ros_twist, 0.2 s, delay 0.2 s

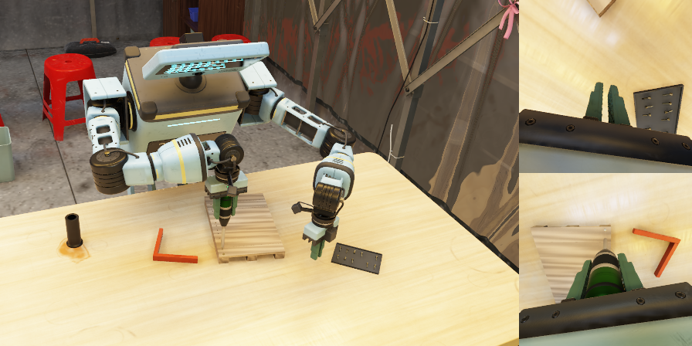R 456 -4 168, 0 0 -100, 0 -100 0, 38. L 597 239 59, 0 0 -100, -39 92 0, 10. Base. Camera 1657 -544 1150, -74 40 -54, 42 90 9

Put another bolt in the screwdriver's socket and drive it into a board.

right_twist: {linear: {x: 0.002, y: 0.001, z: -0.005}, angular: {x: 0.00, y: 0.00, z: 0.00}}
right_gripper: {position: 0.000}
left_twist: {linear: {x: 0.000, y: 0.000, z: 0.000}, angular: {x: 0.00, y: 0.00, z: 0.00}}
left_gripper: {position: 0.010}
cmd_vel: {linear: {x: 0.000, y: 0.000}, angular: {z: 0.00}}
